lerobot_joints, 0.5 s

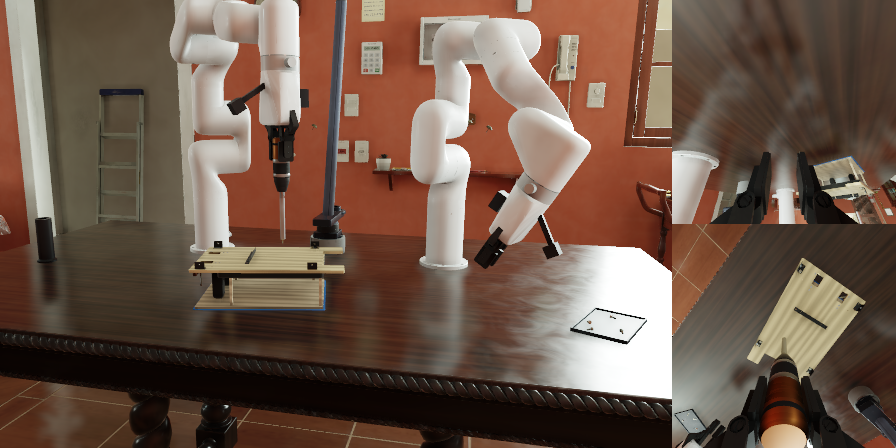R joints 39 5 4 96 -1 78 89, 437 10 319, 1 0 -100, -72 -69 -1, 34. L joints -61 1 30 137 21 67 23, 372 430 112, -16 -48 -86, 92 -40 5, 26. Camera 1505 368 386, -96 -22 -19, -22 97 1
{"right_j1.pos": 38.7, "right_j2.pos": 5.2, "right_j3.pos": 3.7, "right_j4.pos": 95.9, "right_j5.pos": -0.8, "right_j6.pos": 78.4, "right_j7.pos": 88.5, "right_grip.pos": 38, "left_j1.pos": -60.8, "left_j2.pos": 1.3, "left_j3.pos": 30.5, "left_j4.pos": 136.8, "left_j5.pos": 20.5, "left_j6.pos": 67.1, "left_j7.pos": 23.2, "left_grip.pos": 29}

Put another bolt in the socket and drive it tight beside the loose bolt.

{"right_j1.pos": 30.6, "right_j2.pos": 2.9, "right_j3.pos": -2.5, "right_j4.pos": 99.2, "right_j5.pos": -0.5, "right_j6.pos": 77.6, "right_j7.pos": 77.5, "right_grip.pos": 27, "left_j1.pos": -62.2, "left_j2.pos": 3.2, "left_j3.pos": 25.4, "left_j4.pos": 135.6, "left_j5.pos": 7.0, "left_j6.pos": 49.5, "left_j7.pos": 21.2, "left_grip.pos": 29}
